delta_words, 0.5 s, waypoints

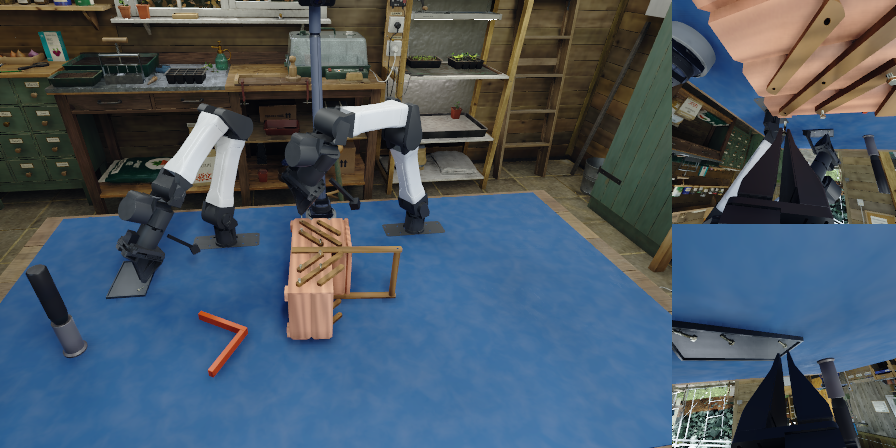R -481 710 801, -46 77 -44, 69 0 -73, 9. L -73 550 889, -52 82 22, -39 0 -92, 6. Camera 744, 1 55 83, 100 -2 0

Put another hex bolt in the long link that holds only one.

R left 5 down 8 near 1 tipnear 1 cw 1 tipleft 1 L right 0 close 6
